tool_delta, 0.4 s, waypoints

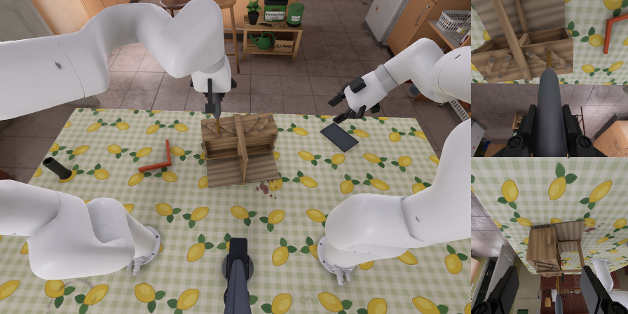R 353 542 556, -57 82 2, -3 0 -100, 75. L -63 443 527, -1 94 33, -100 -1 1, 31. Camera 796, 0 83 55, 100 0 0

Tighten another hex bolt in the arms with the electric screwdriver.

L491496476500501500470
